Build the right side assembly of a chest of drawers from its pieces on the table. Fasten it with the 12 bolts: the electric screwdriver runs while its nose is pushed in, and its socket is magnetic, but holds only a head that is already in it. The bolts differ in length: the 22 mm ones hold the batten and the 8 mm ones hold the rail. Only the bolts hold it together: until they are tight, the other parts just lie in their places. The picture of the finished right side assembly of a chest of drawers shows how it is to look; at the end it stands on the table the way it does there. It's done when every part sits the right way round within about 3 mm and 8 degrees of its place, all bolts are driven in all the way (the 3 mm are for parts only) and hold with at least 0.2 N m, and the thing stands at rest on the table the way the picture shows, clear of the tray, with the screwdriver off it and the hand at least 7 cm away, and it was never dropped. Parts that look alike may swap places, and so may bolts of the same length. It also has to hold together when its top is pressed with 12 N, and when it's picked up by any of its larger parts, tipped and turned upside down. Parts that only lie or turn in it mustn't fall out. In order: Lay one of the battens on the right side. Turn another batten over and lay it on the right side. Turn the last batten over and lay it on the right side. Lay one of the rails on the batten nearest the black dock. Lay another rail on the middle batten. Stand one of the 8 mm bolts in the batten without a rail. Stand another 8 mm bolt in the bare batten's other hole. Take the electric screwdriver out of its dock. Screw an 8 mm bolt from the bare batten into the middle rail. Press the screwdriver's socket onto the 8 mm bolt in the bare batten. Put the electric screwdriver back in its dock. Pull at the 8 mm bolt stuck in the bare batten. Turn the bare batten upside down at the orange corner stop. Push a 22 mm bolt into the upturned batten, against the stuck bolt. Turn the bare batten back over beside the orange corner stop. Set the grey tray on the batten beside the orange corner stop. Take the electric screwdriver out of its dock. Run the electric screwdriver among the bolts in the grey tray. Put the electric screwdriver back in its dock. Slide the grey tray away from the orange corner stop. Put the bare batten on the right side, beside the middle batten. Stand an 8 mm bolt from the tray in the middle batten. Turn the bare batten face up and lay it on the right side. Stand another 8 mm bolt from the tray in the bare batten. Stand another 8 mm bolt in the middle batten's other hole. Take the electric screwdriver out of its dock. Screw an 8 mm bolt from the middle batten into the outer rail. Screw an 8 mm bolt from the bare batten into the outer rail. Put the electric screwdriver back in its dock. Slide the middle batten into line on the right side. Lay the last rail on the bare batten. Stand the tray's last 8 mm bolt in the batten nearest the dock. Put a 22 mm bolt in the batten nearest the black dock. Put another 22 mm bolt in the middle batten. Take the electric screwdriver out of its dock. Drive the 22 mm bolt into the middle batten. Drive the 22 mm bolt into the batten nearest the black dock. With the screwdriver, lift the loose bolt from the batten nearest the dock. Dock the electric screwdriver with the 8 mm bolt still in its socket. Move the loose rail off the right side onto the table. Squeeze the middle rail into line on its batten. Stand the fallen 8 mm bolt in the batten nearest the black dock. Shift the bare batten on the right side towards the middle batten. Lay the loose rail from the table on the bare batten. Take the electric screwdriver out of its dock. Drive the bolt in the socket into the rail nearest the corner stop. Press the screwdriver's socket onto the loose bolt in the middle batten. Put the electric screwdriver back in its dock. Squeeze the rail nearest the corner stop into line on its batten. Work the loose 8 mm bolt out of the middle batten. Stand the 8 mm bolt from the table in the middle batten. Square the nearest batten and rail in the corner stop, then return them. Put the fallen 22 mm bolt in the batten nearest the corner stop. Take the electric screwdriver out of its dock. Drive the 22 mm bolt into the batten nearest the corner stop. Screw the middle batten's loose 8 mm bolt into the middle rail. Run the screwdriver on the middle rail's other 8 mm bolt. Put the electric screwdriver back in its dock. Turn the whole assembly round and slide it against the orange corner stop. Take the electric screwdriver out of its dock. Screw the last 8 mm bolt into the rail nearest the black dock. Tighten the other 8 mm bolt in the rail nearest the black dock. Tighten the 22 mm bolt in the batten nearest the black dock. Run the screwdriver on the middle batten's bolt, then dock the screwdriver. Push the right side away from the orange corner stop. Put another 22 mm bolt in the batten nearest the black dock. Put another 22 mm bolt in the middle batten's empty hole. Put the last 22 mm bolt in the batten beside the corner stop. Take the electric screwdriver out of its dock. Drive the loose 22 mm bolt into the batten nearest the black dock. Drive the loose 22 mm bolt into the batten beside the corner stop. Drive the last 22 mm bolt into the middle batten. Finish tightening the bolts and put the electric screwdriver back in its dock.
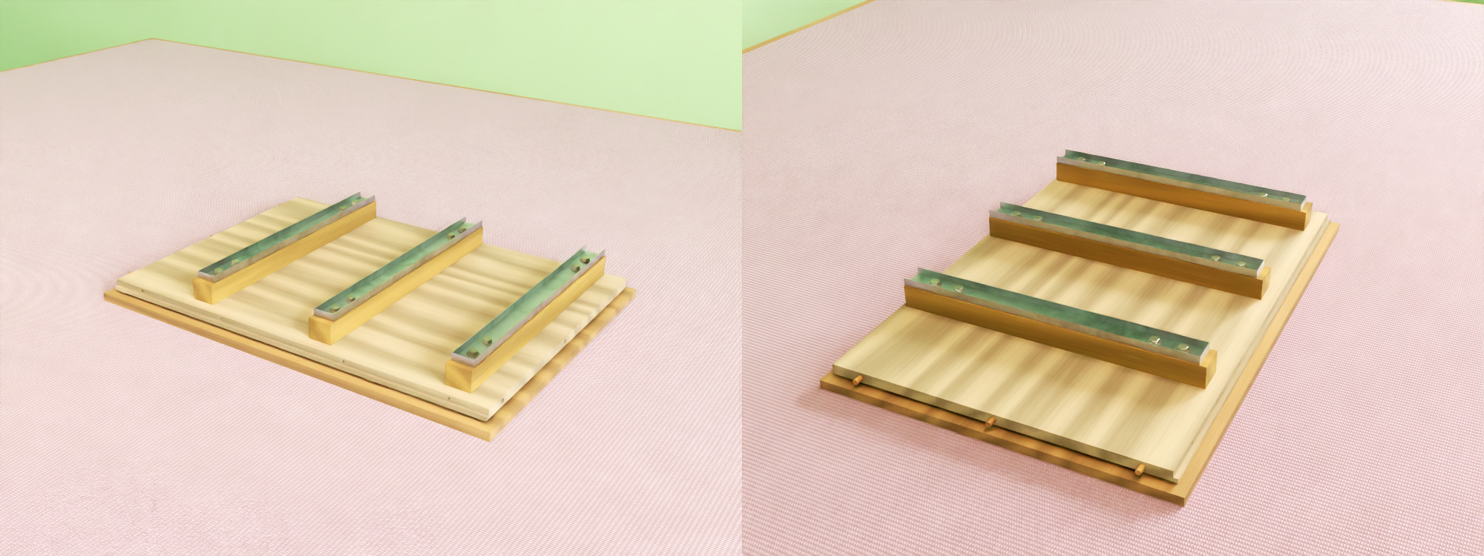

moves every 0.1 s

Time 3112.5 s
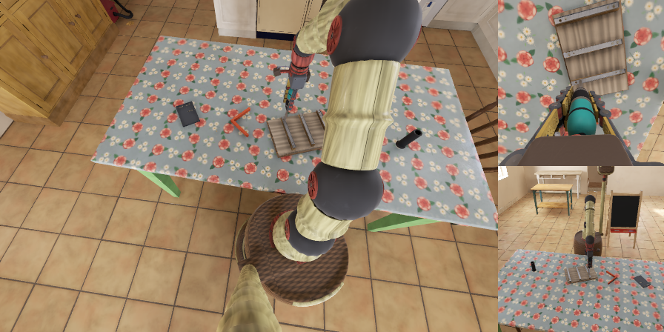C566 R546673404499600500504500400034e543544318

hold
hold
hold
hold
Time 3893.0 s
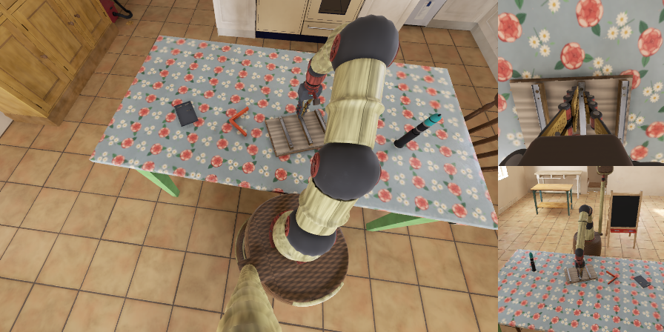C566 R567701414500600501597500523011e554562336

R500501499
R500501499
hold
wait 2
R499499499
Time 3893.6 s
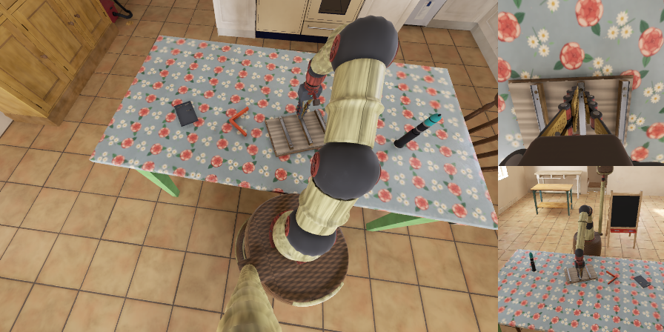C566 R568702414500600501597500523011e554562336

hold
hold
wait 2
R500499498
hold
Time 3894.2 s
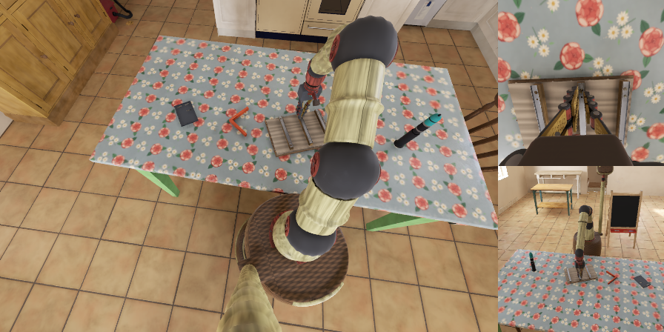C566 R568702414500600501597500523011e554562336

hold
R499499499
R499500499
hold
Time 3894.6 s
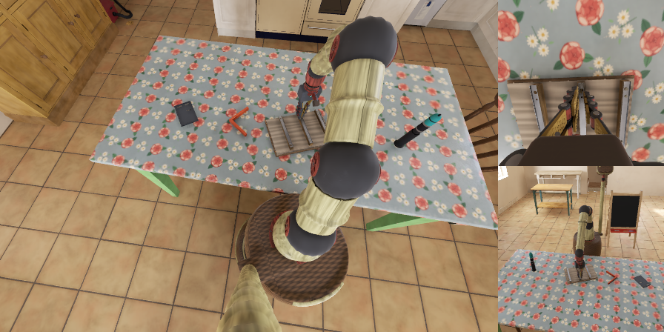C566 R567703414500600501597500523011e554563336

hold
R499499499
hold
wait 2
R500499499
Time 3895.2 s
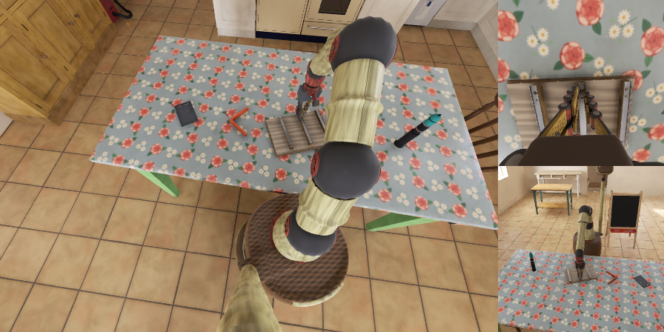C566 R567703414500600501597500523011e554563337

hold
hold
hold
hold
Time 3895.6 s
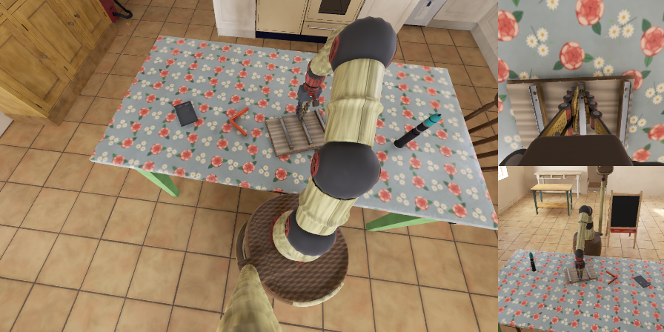C566 R567703414500600501597500523011e554563337

hold
hold
hold
hold
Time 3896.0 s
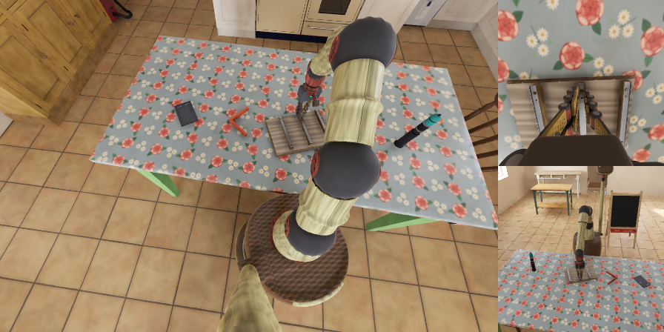C566 R567703414500600501597500523011e554563337

hold
hold
hold
hold
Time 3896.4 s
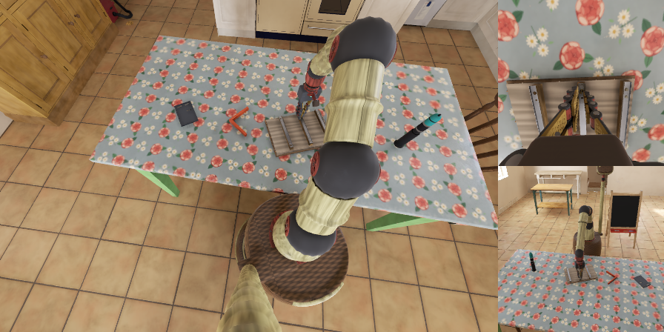C566 R567703414500600501597500523011e554563337

hold
hold
hold
hold
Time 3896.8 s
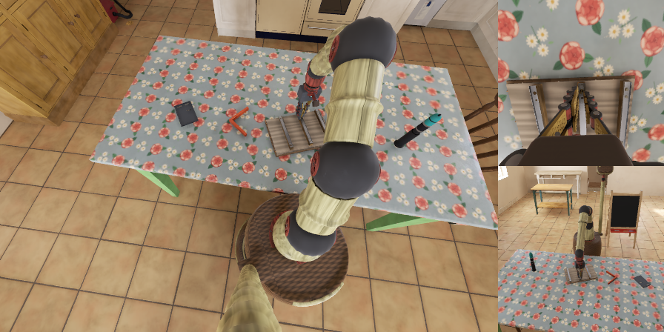C566 R567703414500600501597500523011e554563337

hold
hold
hold
hold
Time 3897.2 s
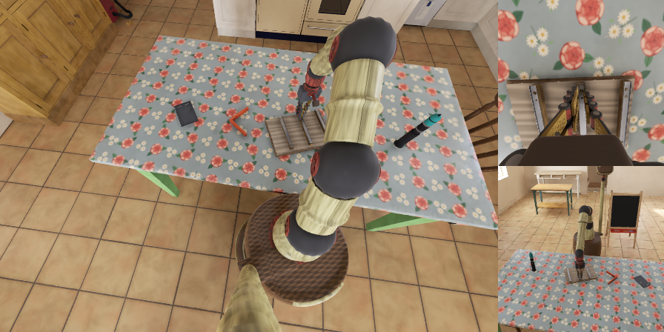C566 R567703414500600501597500523011e554563337

hold
hold
hold
hold
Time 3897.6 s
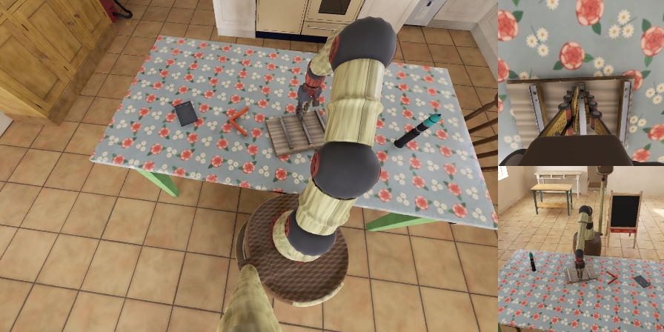C566 R567703414500600501597500523011e554563337

hold
hold
hold
hold
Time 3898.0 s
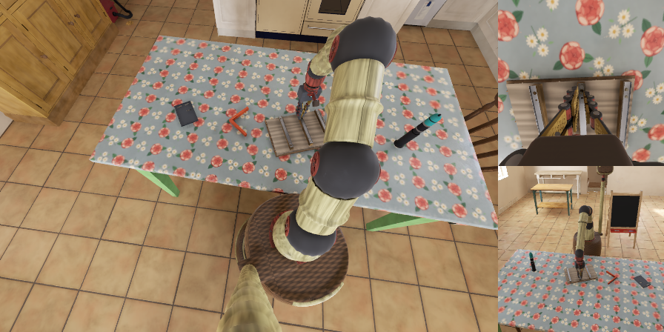C566 R567703414500600501597500523011e554563337

hold
hold
hold
hold
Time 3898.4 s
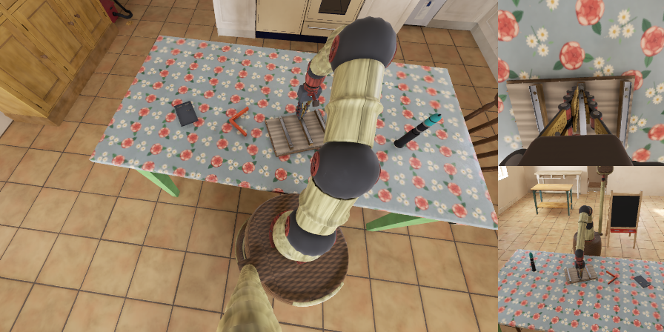C566 R567703414500600501597500523011e554563337

hold
hold
hold
hold
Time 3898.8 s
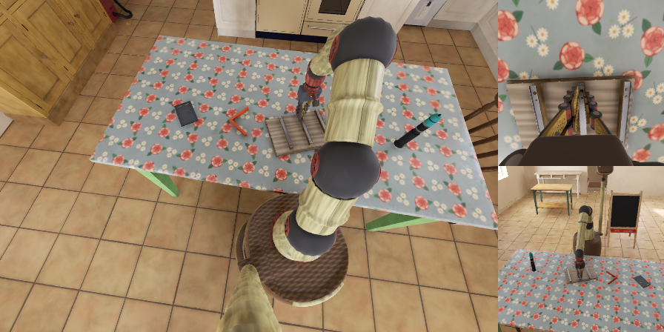C566 R567703414500600501597500523011e554563337

hold
hold
hold
hold
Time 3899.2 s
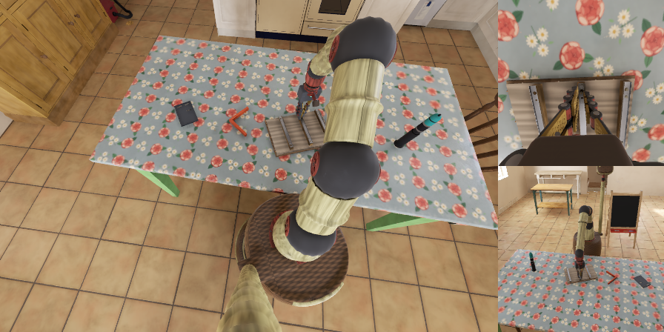C566 R567703414500600501597500523011e554563337

hold
hold
hold
hold
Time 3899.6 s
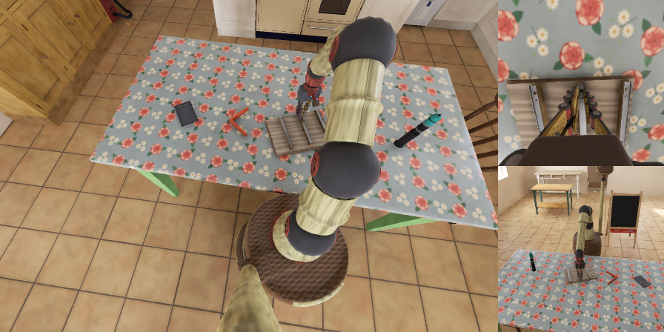C566 R567703414500600501597500523011e554563337

hold
hold
hold
hold
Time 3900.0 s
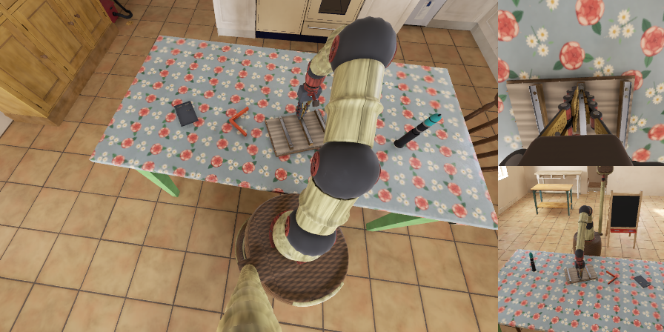C566 R567703414500600501597500523011e554563337

hold
hold
hold
hold
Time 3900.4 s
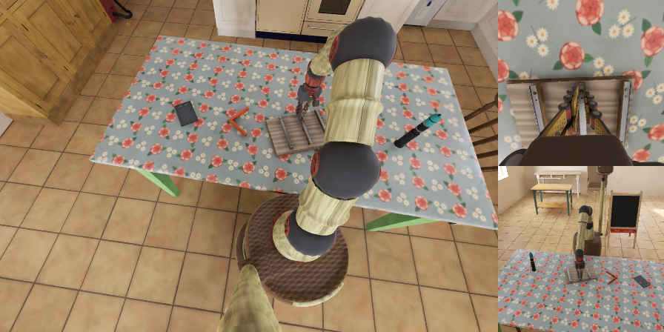C566 R567703414500600501597500523011e554563337

hold
hold
hold
hold
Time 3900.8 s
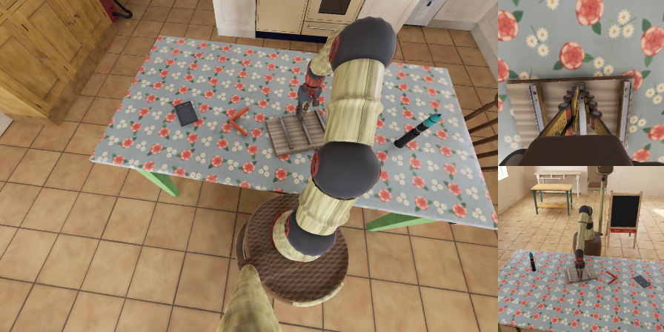C566 R567703414500600501597500523011e554563337

hold
hold
hold
hold
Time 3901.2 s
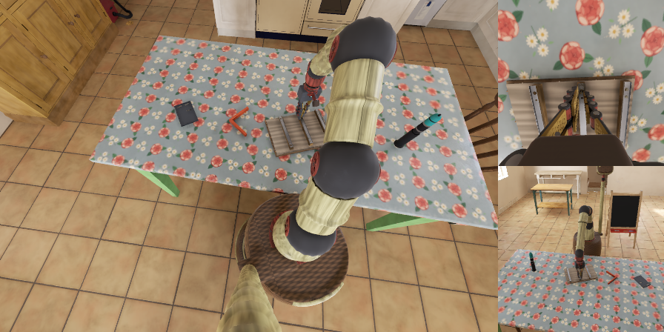C566 R567703414500600501597500523011e554563337

hold
hold
hold
hold
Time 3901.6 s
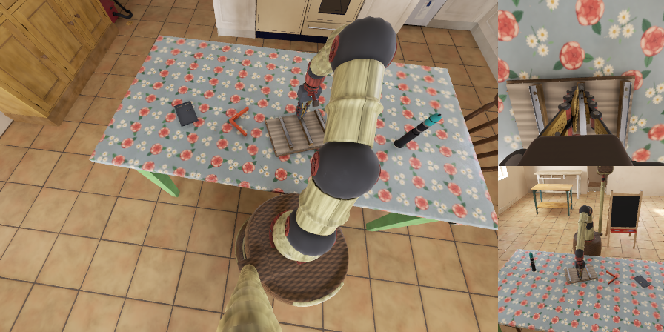C566 R567703414500600501597500523011e554563337

hold
hold
hold
hold
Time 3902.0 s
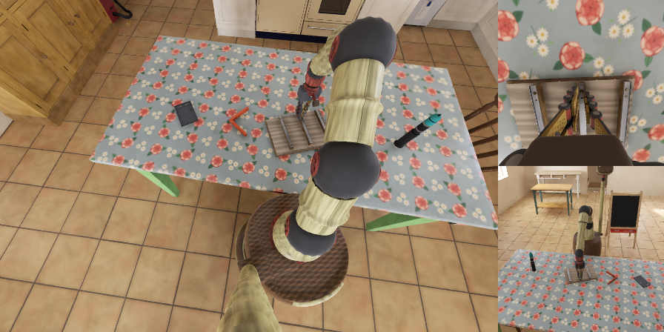C566 R567703414500600501597500523011e554563337

hold
hold
hold
hold
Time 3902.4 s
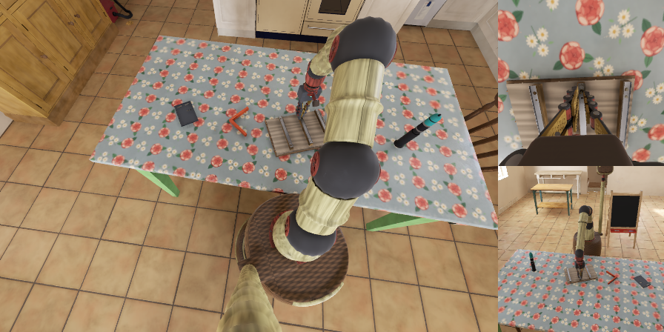C566 R567703414500600501597500523011e554563337

hold
hold
hold
hold
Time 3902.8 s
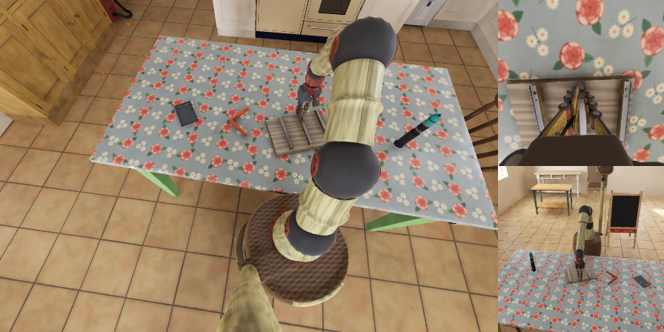C566 R567703414500600501597500523011e554563337

hold
hold
hold
hold
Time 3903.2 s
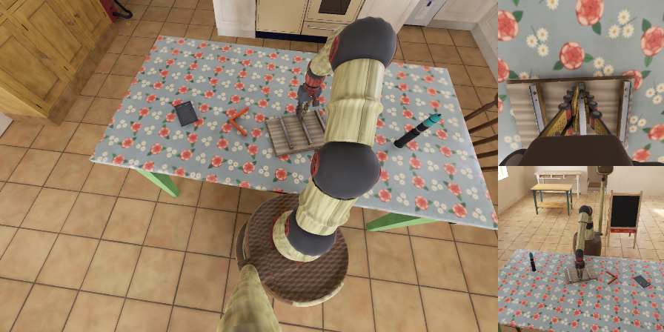C566 R567703414500600501597500523011e554563337

hold
hold
hold
hold
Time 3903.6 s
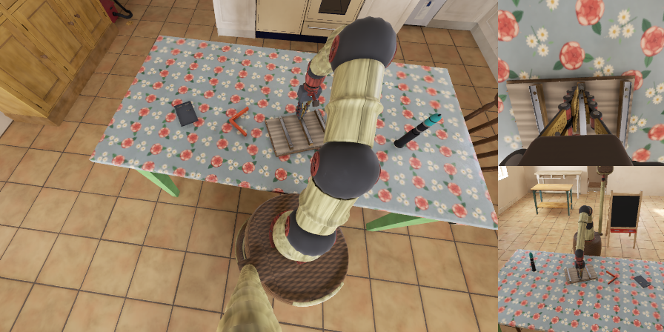C566 R567703414500600501597500523011e554563337

hold
hold
hold
hold
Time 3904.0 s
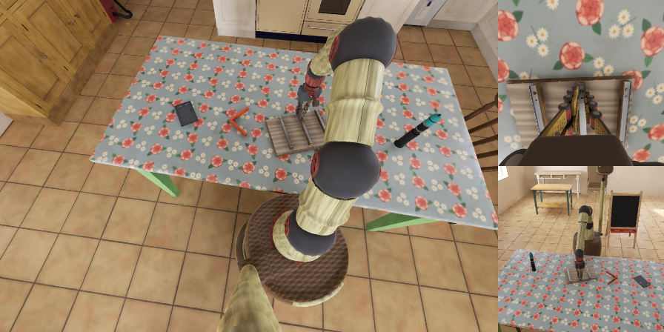C566 R567703414500600501597500523011e554563337

hold
hold
hold
hold
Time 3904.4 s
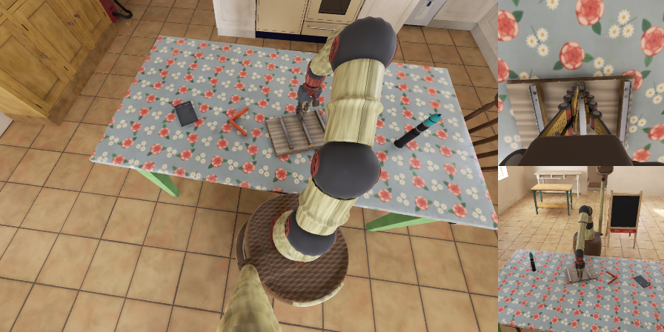C566 R567703414500600501597500523011e554563337

hold
hold
hold
hold
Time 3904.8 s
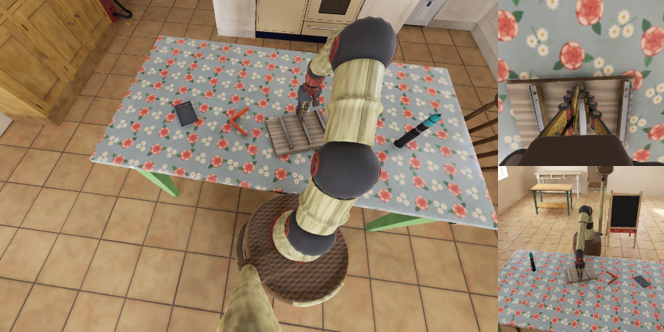C566 R567703414500600501597500523011e554563337

hold
hold
hold
hold
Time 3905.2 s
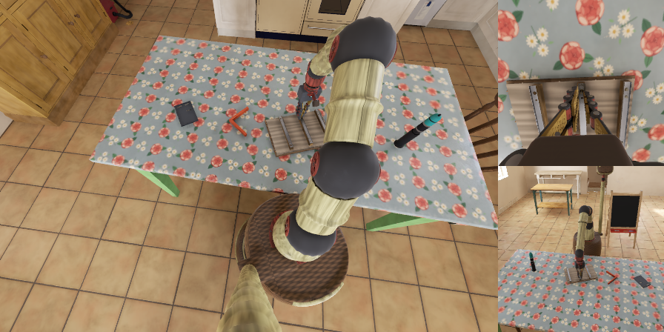C566 R567703414500600501597500523011e554563337

hold
hold
hold
hold
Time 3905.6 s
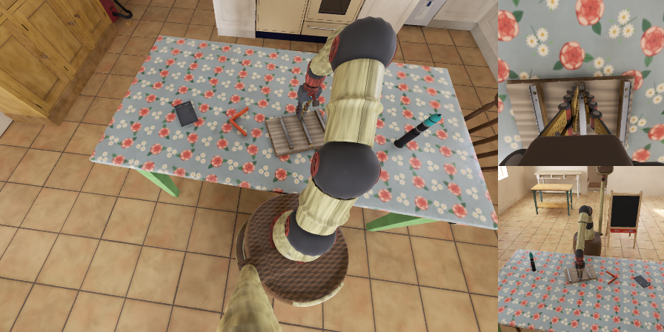C566 R567703414500600501597500523011e554563337

hold
hold
hold
hold
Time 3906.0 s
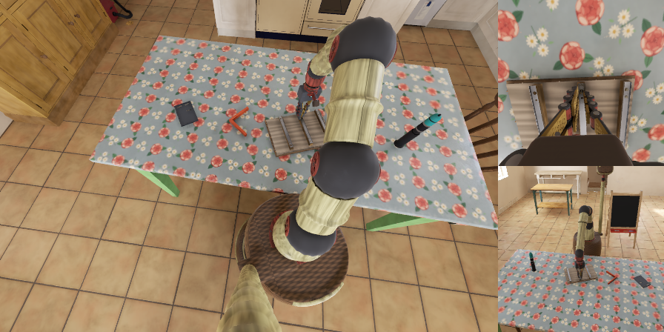C566 R567703414500600501597500523011e554563337

hold
hold
hold
hold
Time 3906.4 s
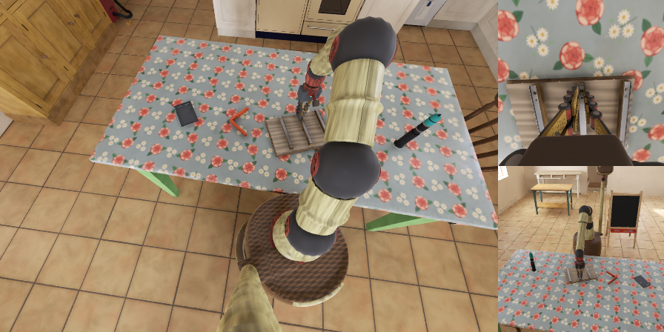C566 R567703414500600501597500523011e554563337

hold
hold
R499498499500500500503
R500498499500500500497
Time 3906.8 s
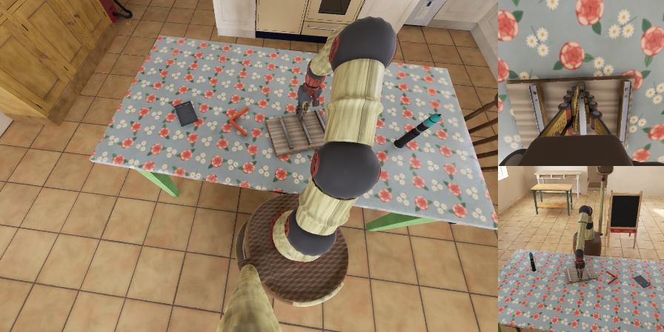C566 R567703414500600500597500523011e554563337

hold
R501498499
R500498499501500500497
hold
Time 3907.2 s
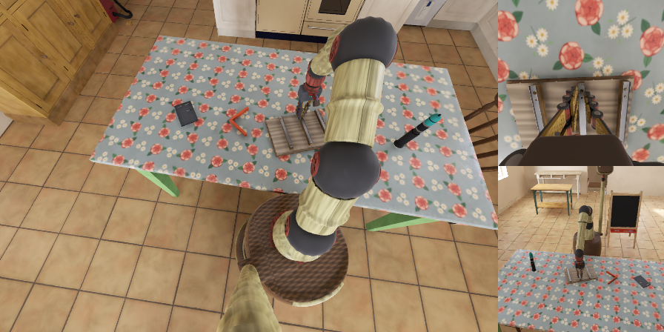C566 R568703414500600501597500523011e554563337

hold
hold
hold
hold
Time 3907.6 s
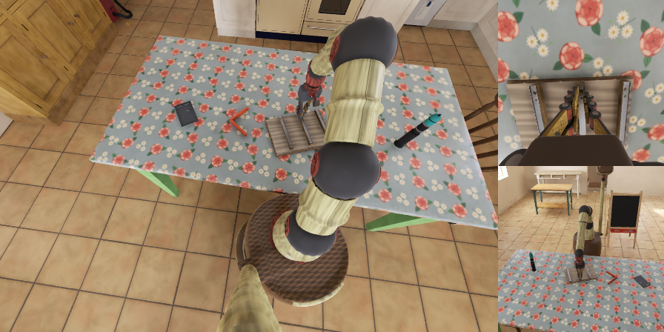C566 R568703414500600501597500523008e554563337

hold
hold
hold
hold
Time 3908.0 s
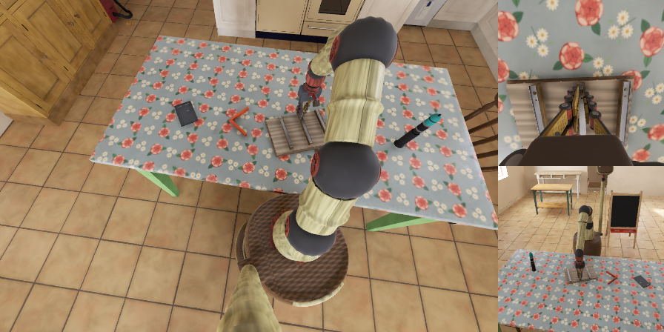C566 R568703414500600501597500523008e554563337

hold
hold
hold
hold
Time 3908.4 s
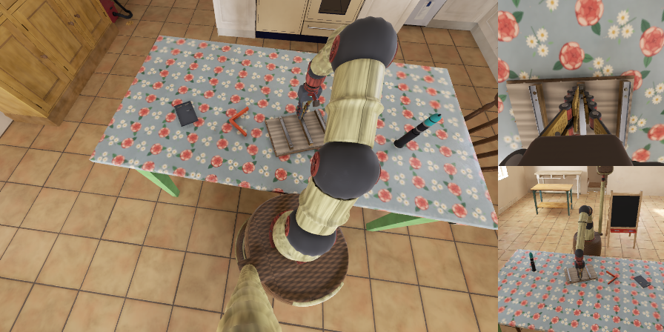C566 R568703414500600501597500523008e554563337

hold
hold
hold
hold
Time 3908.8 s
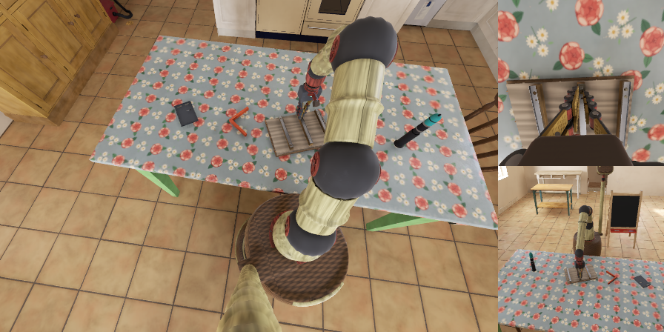C566 R568703414500600501597500523008e554563337

hold
hold
hold
hold
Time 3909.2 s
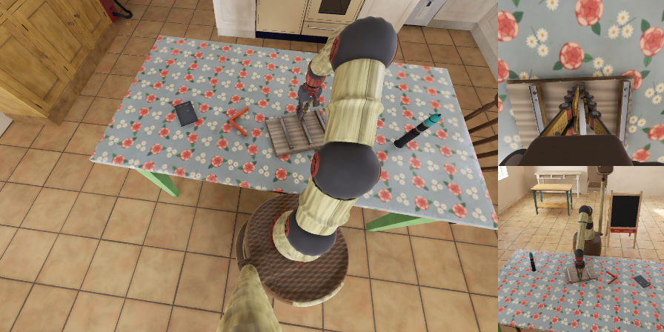C566 R568703414500600501597500523008e554563337

hold
hold
hold
hold
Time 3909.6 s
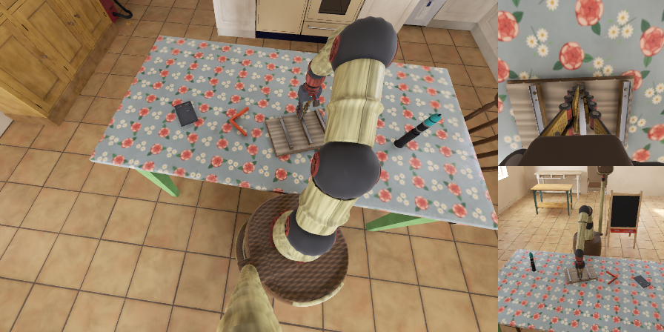C566 R568703414500600501597500523008e554563337

hold
hold
hold
hold
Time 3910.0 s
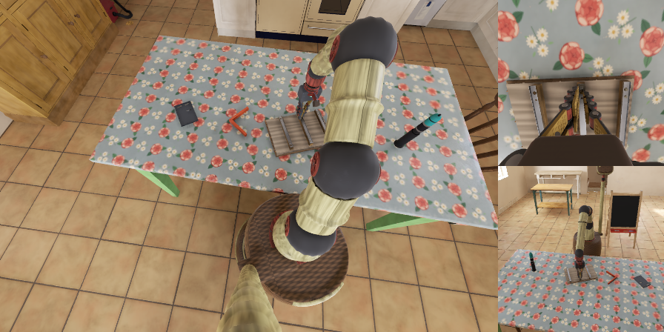C566 R568703414500600501597500523008e554563337

hold
hold
hold
hold
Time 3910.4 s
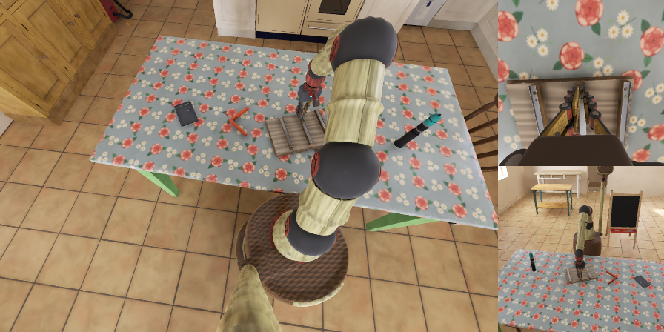C566 R568703414500600501597500523008e554563337

hold
hold
hold
hold
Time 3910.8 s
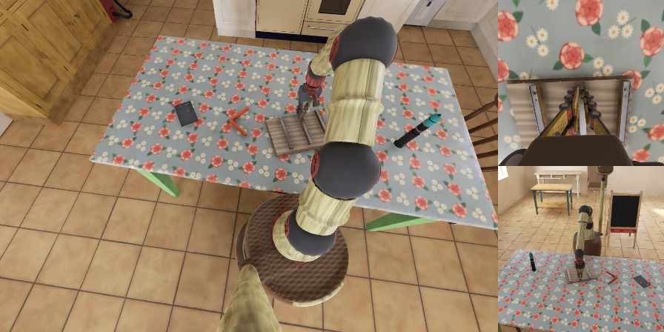C566 R568703414500600501597500523008e554563337

hold
hold
hold
hold
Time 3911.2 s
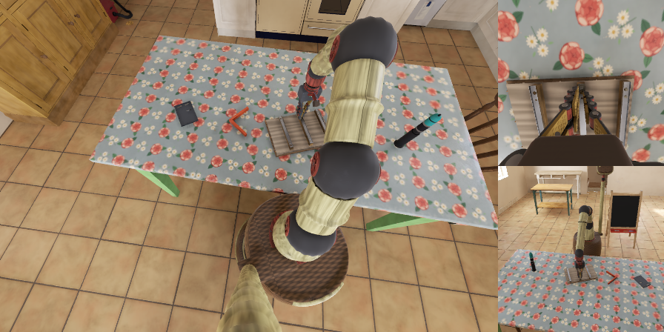C566 R568703414500600501597500523008e554563337

R500499499
R500500499
R499498499
hold
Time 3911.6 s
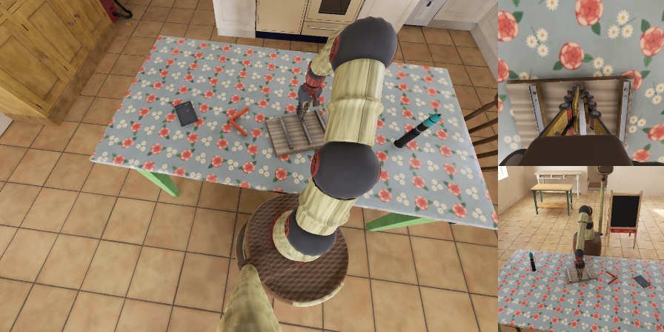C566 R568703414500600501597500523008e554563337

R500498499
hold
hold
hold
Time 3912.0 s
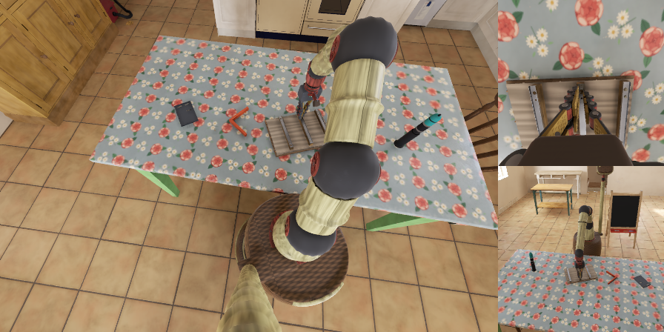C566 R568703414500600501597500523008e554563337

hold
hold
hold
hold
